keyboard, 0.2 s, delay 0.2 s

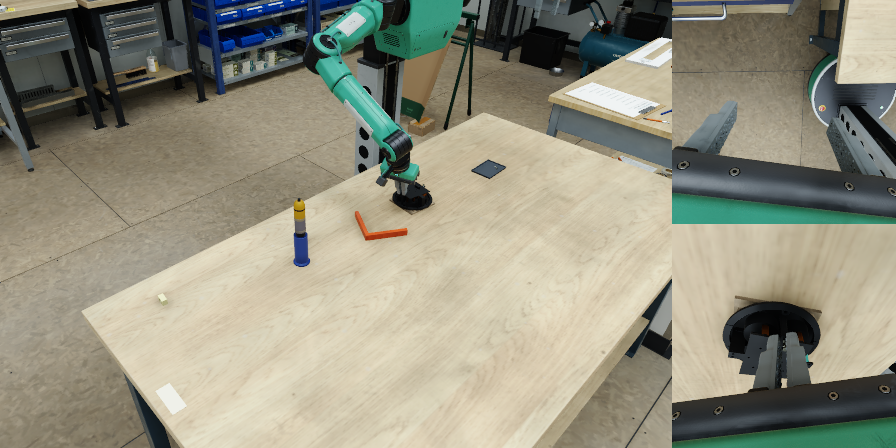R 216 892 1416, 18 93 32, -88 0 48, 6. L 861 553 2238, 0 100 0, -85 0 -53, 92. Base. Camera 960, 0 59 81, 100 0 0

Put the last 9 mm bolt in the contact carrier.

R> f2 x6
